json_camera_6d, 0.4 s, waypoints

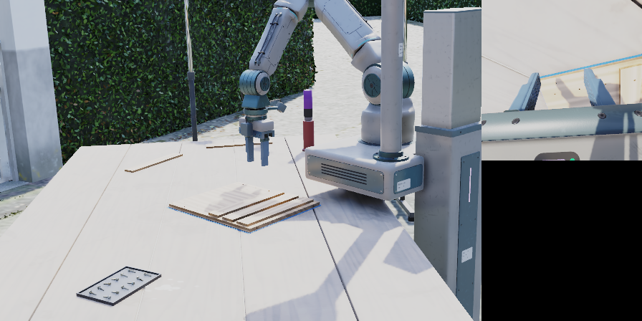R 49 -2 1972, 4 97 25, 58 18 -79, 58. Base. Camera 574, -4 -97 -25
{"arm": {"position": [0.049, -0.002, 1.972], "rotation": [0.813, -0.175, 0.555, 0.581, 0.178, -0.795], "gripper": 0.058}, "base": [0.000, 0.000, 0.000]}

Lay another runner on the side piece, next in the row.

{"arm": {"position": [0.055, -0.049, 2.134], "rotation": [0.891, -0.153, 0.426, 0.451, 0.207, -0.868], "gripper": 0.058}, "base": [0.000, 0.000, 0.000]}
